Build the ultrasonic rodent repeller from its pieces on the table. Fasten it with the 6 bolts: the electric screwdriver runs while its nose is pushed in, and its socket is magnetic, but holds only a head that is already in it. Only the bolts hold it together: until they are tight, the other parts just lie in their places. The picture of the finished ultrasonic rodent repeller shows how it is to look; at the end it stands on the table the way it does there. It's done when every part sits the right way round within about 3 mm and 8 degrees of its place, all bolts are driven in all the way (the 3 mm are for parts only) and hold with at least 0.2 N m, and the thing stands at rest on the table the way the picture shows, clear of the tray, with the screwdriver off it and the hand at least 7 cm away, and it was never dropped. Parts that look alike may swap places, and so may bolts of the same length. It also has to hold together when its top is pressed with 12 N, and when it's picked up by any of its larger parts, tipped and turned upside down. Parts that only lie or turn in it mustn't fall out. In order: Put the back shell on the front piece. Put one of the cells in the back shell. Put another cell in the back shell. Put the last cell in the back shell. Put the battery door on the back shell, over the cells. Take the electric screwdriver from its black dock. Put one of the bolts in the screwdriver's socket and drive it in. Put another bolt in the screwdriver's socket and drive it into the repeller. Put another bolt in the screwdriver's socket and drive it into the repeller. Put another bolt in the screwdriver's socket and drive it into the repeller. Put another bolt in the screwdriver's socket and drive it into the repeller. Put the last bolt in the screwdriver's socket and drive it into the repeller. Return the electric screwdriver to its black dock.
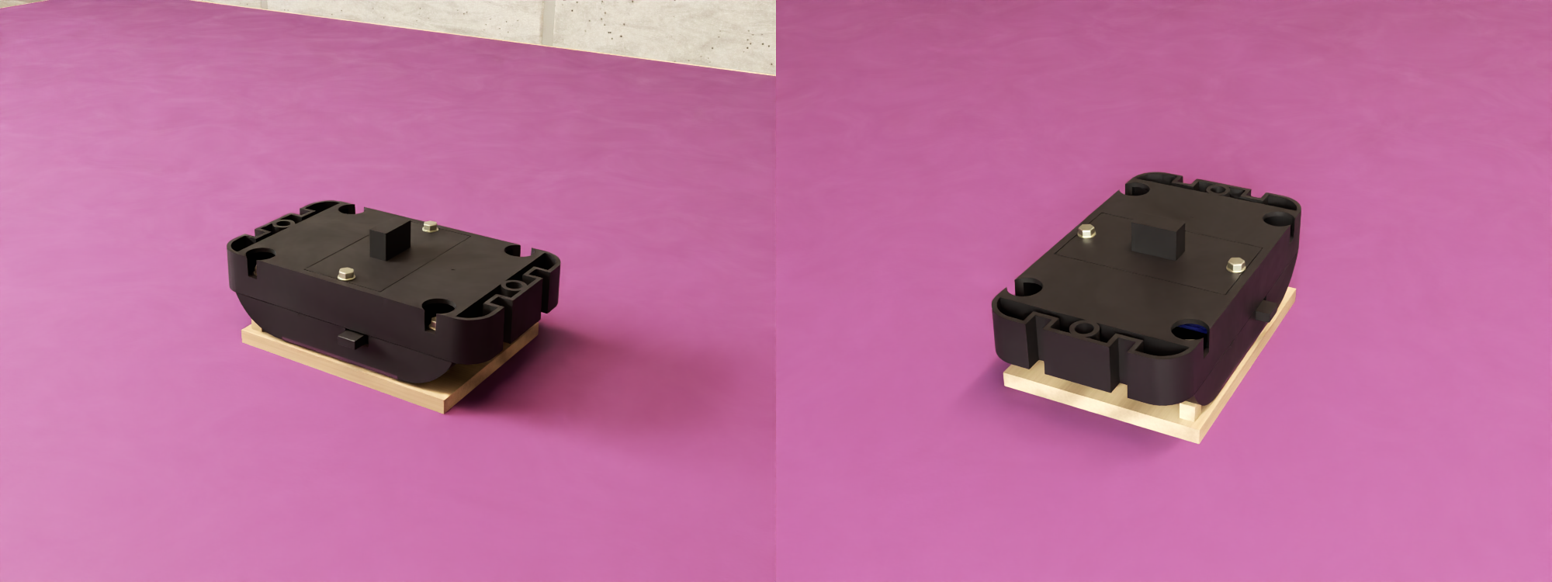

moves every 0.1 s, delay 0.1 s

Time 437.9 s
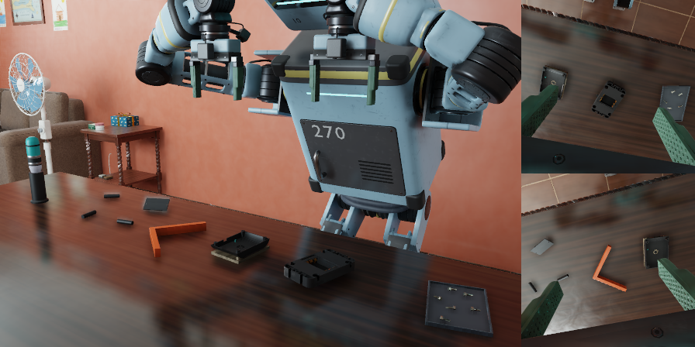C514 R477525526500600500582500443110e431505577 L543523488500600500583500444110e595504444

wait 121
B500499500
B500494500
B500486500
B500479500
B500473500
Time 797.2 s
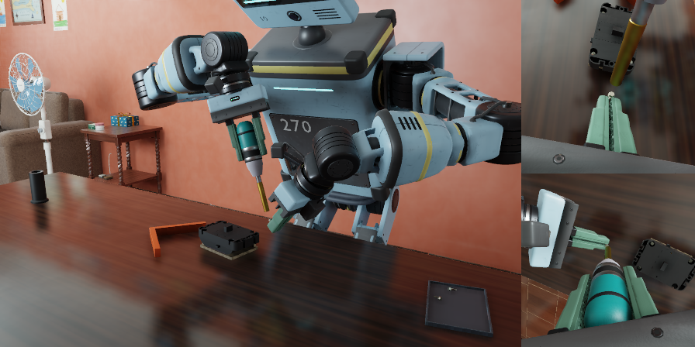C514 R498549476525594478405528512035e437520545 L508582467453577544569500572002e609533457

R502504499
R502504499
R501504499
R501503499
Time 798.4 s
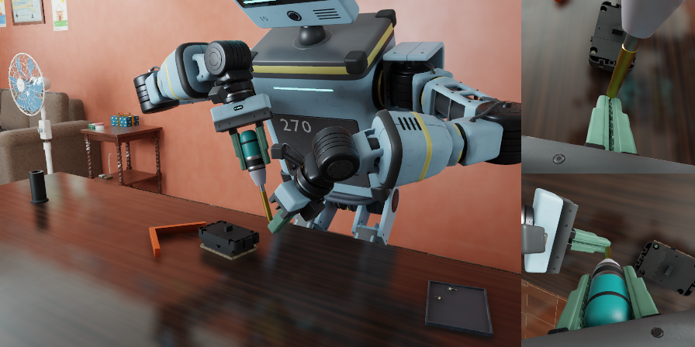C514 R500553475525594478405528512035e438522544 L508582467454577544569500572002e609533457

hold
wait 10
R500500500
R500501500502507498500
R500501500506522494500
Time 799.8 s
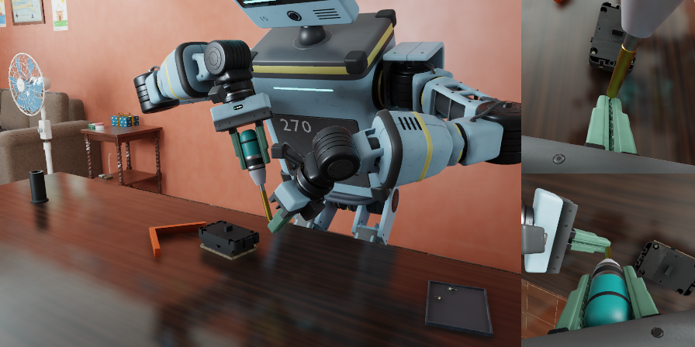C514 R500553475525594478405528513035e438522544 L508582467454577544569500572002e609533457

R500501500509534491500
R500500501511540490500
R500500501512541490500
R500500500512542490500
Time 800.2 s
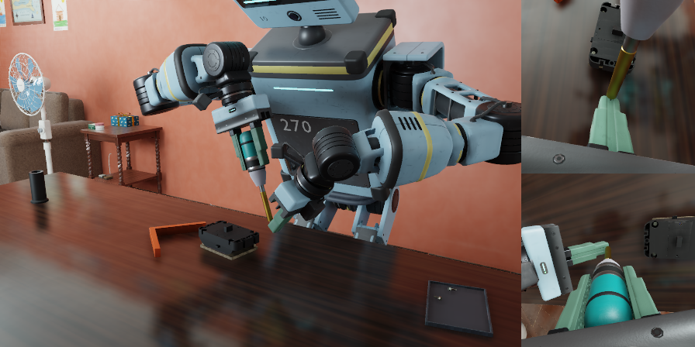C514 R499554475526594477428534560035e438523544 L508582467454577544569500572000e609533457

R500501500511540490500
R500500501510536491500
R500500500507526494500
R501501500503510498500
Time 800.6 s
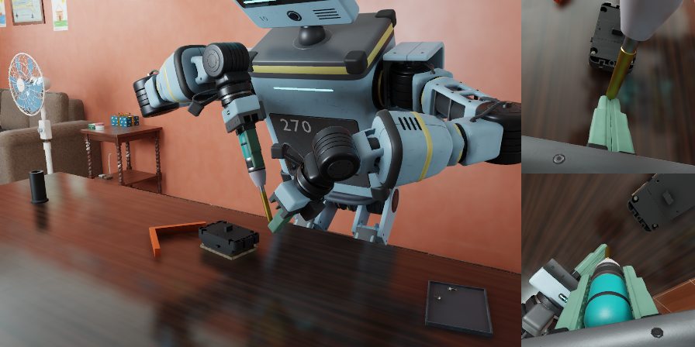C514 R500554475526594477476529593035e438524545 L508582467454577544569500572000e609533457

R501501499500499500500
R500500500499497501500
R500500500
hold
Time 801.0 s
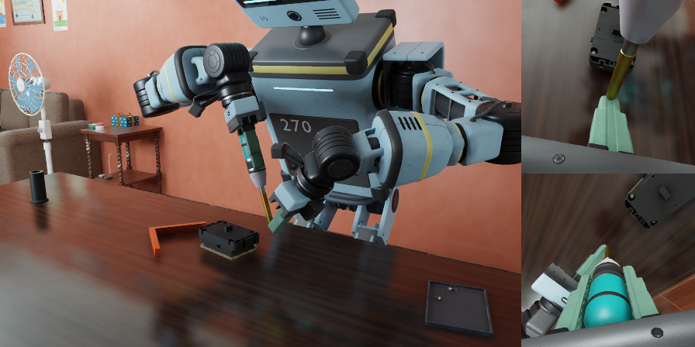C514 R500554475526594477478529593035e438524544 L508582467454577544569500572000e609533457

hold
hold
hold
hold
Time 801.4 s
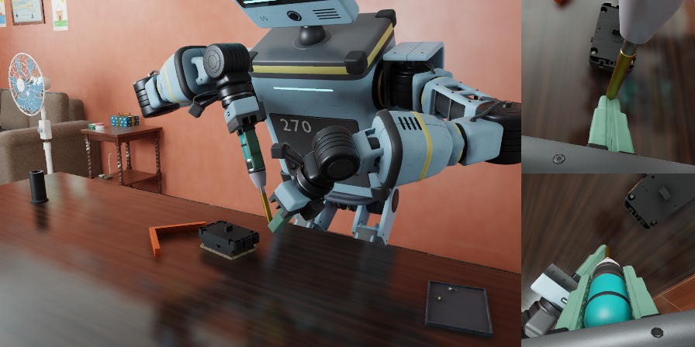C514 R500554475526594477478529593035e438524544 L508582467454577544569500572000e609533457

hold
hold
hold
hold
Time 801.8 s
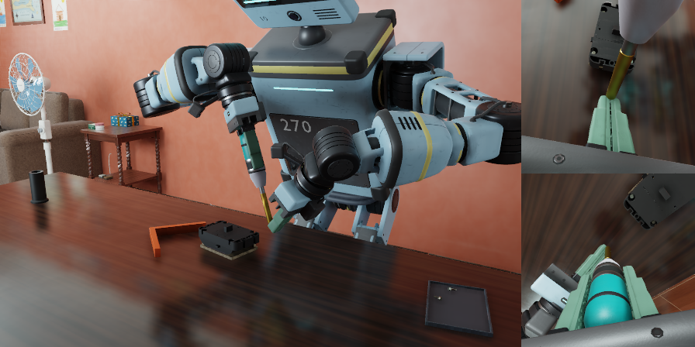C514 R500554475526594477478529593035e438524544 L508582467454577544569500572000e609533457

hold
hold
hold
L500500500500500500514
